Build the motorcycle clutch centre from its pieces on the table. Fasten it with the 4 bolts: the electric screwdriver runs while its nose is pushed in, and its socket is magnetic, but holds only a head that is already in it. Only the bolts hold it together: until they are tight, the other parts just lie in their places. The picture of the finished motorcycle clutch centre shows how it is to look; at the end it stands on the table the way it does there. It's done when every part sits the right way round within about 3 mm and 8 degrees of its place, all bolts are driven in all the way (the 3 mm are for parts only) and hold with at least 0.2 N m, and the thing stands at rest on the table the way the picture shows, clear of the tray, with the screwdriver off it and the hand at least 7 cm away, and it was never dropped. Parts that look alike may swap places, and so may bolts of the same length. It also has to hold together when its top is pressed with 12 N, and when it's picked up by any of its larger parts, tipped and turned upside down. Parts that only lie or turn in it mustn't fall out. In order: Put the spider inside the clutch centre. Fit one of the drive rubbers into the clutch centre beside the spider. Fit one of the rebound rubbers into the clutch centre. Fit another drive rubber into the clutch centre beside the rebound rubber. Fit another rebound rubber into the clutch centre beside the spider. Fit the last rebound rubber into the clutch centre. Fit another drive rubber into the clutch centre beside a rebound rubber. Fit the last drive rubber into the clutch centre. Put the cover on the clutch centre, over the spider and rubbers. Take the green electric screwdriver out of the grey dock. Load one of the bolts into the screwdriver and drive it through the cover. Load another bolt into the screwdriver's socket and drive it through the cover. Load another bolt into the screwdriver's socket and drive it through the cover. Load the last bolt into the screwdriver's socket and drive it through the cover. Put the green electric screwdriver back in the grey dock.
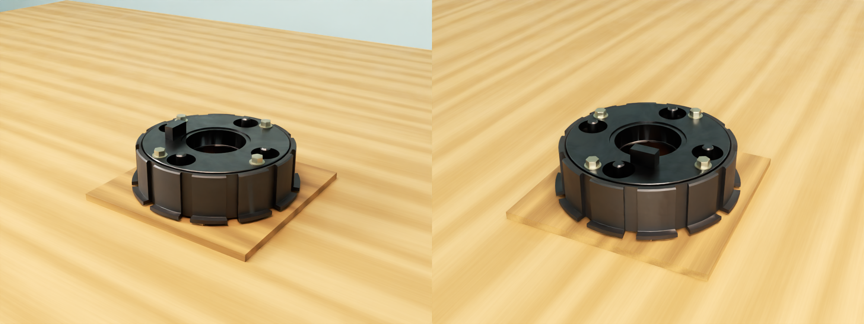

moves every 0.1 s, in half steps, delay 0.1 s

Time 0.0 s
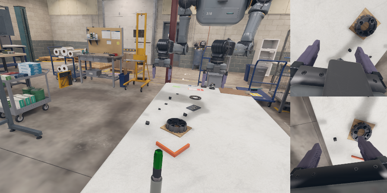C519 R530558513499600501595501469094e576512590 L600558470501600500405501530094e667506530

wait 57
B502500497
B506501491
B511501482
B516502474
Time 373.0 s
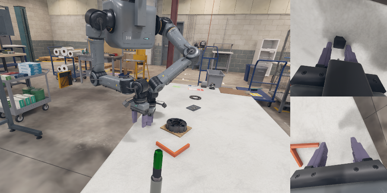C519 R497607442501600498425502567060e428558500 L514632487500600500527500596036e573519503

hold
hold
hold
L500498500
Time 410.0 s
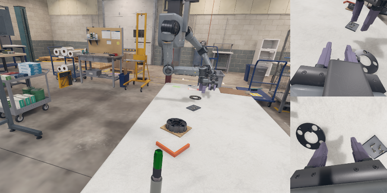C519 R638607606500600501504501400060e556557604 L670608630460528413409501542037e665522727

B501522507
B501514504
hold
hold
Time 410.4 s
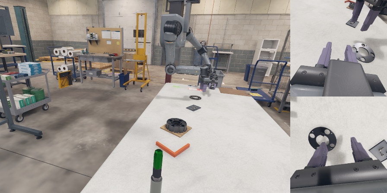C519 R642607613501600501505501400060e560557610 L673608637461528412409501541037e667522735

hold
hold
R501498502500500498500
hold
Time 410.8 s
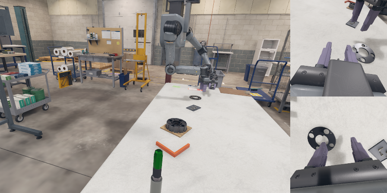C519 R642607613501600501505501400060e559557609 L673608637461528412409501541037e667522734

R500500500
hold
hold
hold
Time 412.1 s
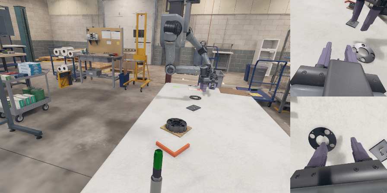C519 R642607613501600501503501400060e559557609 L673608637461528412409501541037e667522734

R501502506500522500500
R501502506500530500500
R501500506500534500500
R500500508500536500500
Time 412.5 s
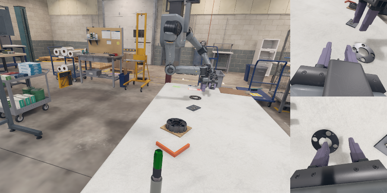C519 R642607614501600501483501401050e558557607 L673608637461528412409501541037e667522734

R500502510500536500500
R502502511500536500500
R502502511500536500500
R502502511500536500500
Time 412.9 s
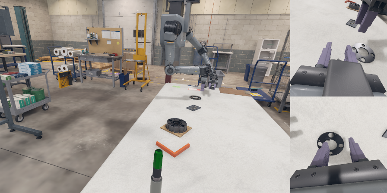C519 R642607616502600501460501408050e558558606 L673608637461528412409501541037e667522734

R500502510500536500500
R500502510500536500500
R502502511500534500500
R504502509500536500500
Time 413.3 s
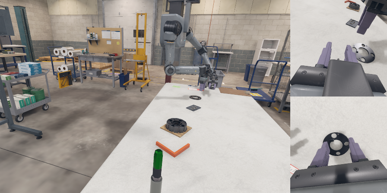C519 R642608619502600500434501425050e557558603 L673608637461528412409501541037e667522734

R502500509500536500500
R500500510500536500500
R500502510500536500500
R500504508500536500500
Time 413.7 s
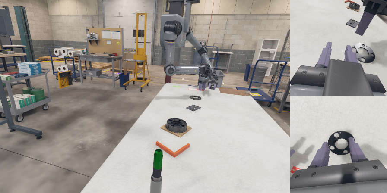C519 R642608621502600500416501446050e557558602 L673608637461528412409501541037e667522734

R500502510500536500500
R502500511500536500500
R502500511500534500500
R502502511500534500500
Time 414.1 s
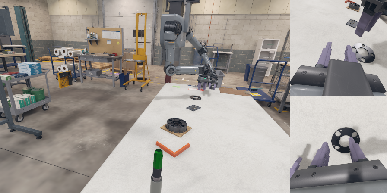C519 R642608623501600500404501472050e557558600 L673608637461528412409501541037e667522734

R502502511500536500500
R502502509500536500500
R502502509500536500500
R502502509500536500500
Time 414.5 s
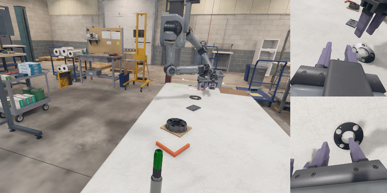C519 R643609625501600499400501498050e557558599 L673608637461528412409501541037e667522734

R502500511500536500500
R500500510500536500500
R500502510500536500500
R500502510500536500500
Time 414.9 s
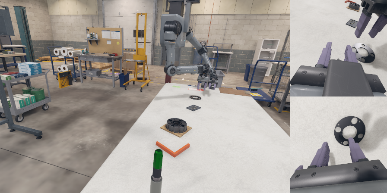C519 R643609628501600499403501526050e558558598 L673608637461528412409501541037e667522734

R502502509500536500500
R502504511500534500500
R500506508500532500500
R500512508498526500500
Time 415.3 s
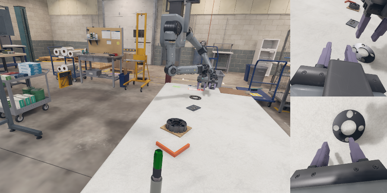C519 R643610630500600499414501551050e559558598 L673608637461528412409501541037e667522734

R501518504498520500500
R500524502500512500500
R500526502502506500500
R500524502
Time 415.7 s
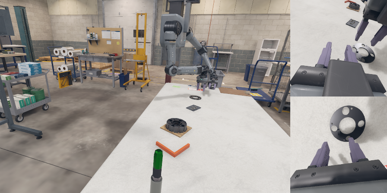C519 R643614631500600498421501562050e560558597 L673608637461528412409501541037e667522734

R500520502
R500514500
R500508500
R500504500
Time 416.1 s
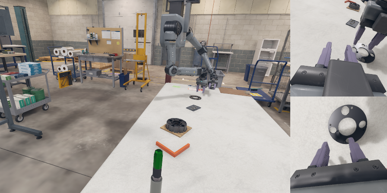C519 R643618631500600499422501562050e560558597 L673608637461528412409501541037e667522734

hold
hold
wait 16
R500504500
R498510500500500500470
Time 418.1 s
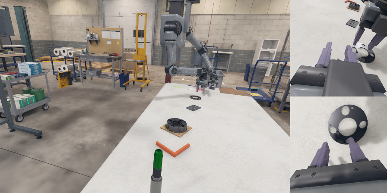C519 R643618631500600499422501562050e560558597 L673608637461528412409501541037e667522734

R499516498
R499522498
R499526498
R499526498
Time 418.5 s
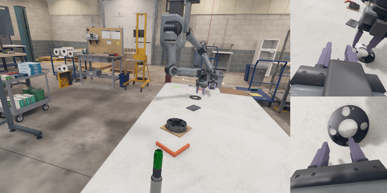C519 R643622631500600499422501562042e560558597 L673608637461528412409501541037e667522734

R498526500
R500524500
R500522500
R500516500
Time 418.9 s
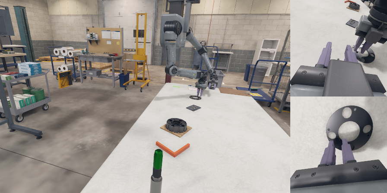C519 R642628631500600499422501562020e560558597 L673608637461528412409501541037e667522734

R500512500
R500508500
R500506500
hold
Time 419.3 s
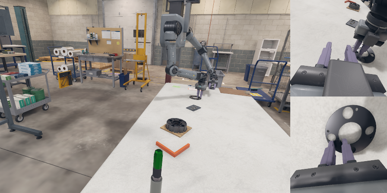C519 R642631630500600499422501562020e561558597 L673608637461528412409501541037e667522734

hold
hold
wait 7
R500500500500500498480
hold
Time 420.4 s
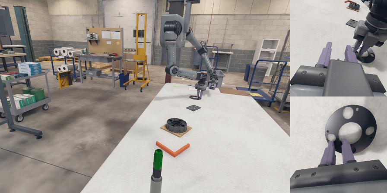C519 R642631631500600499422501562020e561558597 L673608637461528412409501541037e667522734

hold
hold
hold
hold
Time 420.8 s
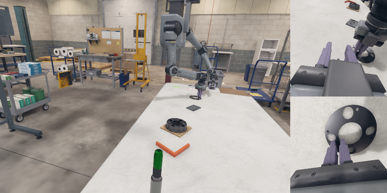C519 R642631631501600499422501562008e560558596 L673608637461528412409501541037e667522734

hold
R500496500
R500488500
R500476500
R500462498500500502500
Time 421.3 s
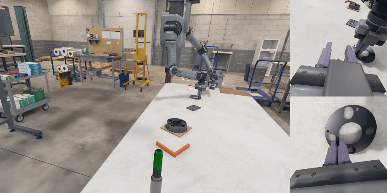C519 R642628630501600499422502562007e560558596 L673608637461528412409501541037e667522734

R502450500
R502444500
R502450500
R500460500
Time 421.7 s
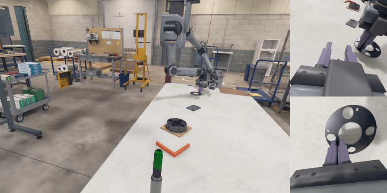C519 R642619630501600499422501562007e559558596 L673608637461528412409501541037e667522734

R500470502
R500480502
hold
R500496500
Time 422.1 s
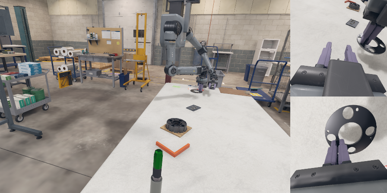C519 R642613631501600499422501562007e559558597 L673608637461528412409501541037e667522734

hold
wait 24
R499498498
R496498491
R489498477
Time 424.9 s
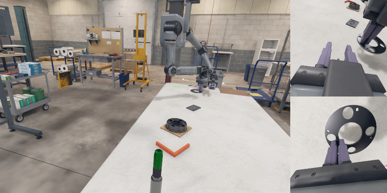C519 R642613630501600499422501562007e558558597 L673608637461528412409501541037e667522734

R481496460
R471494442
R462496427
R456496418500502502500
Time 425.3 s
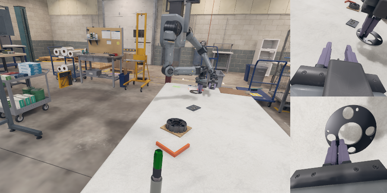C519 R636613618501600499421501562007e549559594 L673608637461528412409501541037e667522734

R453496413
R454496409500502500500
R456496407500502500500
R456496407
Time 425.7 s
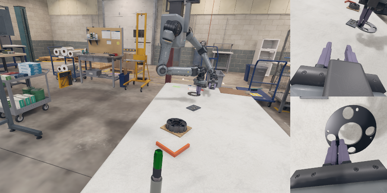C519 R626612598501600499422501563007e536557595 L673608637461528412409501541037e667522734

R458494410500502502500
R455494411
R455494411
R456494409500502500500
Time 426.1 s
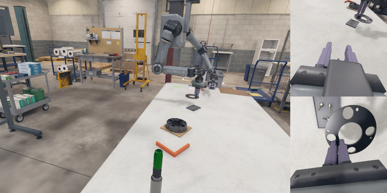C519 R616611578500600499423501564007e529555603 L673608637461528412409501541037e667522734

R456496409
R457496412
R457496412500502502500
R460494410
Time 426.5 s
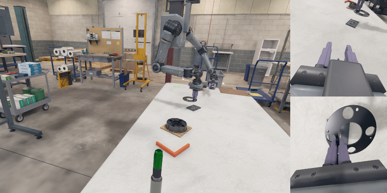C519 R606611558500600499424501565007e533555611 L673608637461528412409501541037e667522734

R460494410500502502500
R460494408
R461494406498502500500
R461492404
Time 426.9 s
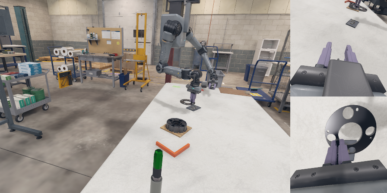C519 R597610541500600499424501565007e541556612 L673608637461528412409501541037e667522734

R459492406500502500500
R457494405
R457494405500502502500
R459492406500502502500
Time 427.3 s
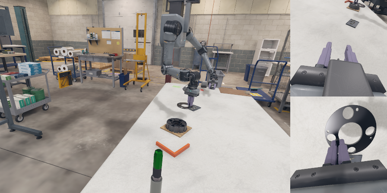C519 R586609518500600499425501566007e553558601 L673608637461528412409501541037e667522734

R459490404
R459490404500502500500
R459492406
R458494410500502502500
